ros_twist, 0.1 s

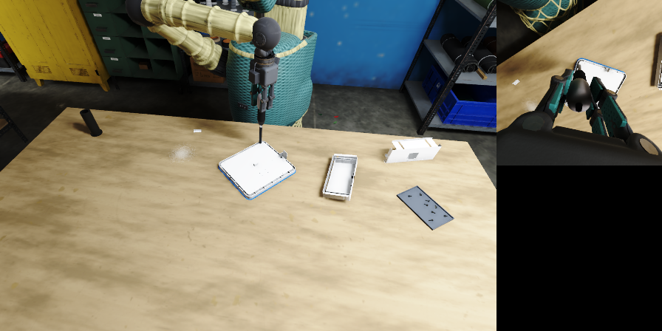R 435 241 214, -1 -2 -100, 34 94 -2, 33. Base. Camera 1134 634 750, -57 -37 -73, -54 84 -1

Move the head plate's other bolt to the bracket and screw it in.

twist: {linear: {x: 0.000, y: 0.000, z: 0.000}, angular: {x: 0.00, y: 0.00, z: 0.00}}
gripper: {position: 0.000}
cmd_vel: {linear: {x: 0.000, y: 0.000}, angular: {z: 0.00}}
